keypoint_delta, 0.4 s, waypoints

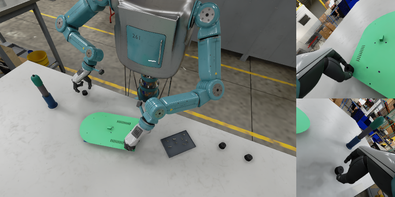R -322 687 617, 0 100 0, -88 0 -48, 29, tips 15 16 124, 15 77 126, 6 43 74. L -23 685 288, -2 100 -1, 67 2 74, 9, tips 15 -30 124, 16 -63 125, 7 -45 63. Base. Camera 1490, 5 77 64, 100 -7 0

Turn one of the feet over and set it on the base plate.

R500500500496500498504500502t500499500m500500500 L500500500506500508493500493t500508500i500492500m500500502 B500500500
